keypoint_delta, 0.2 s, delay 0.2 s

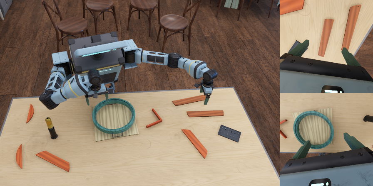R -239 1201 1099, 0 100 0, -94 0 -34, 110. L 488 1304 1249, -1 100 0, -7 0 100, 110. Base. Camera 1495, 2 71 70, 100 -3 0

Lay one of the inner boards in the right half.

R495501496501500498500500503 L500504500 B500500500
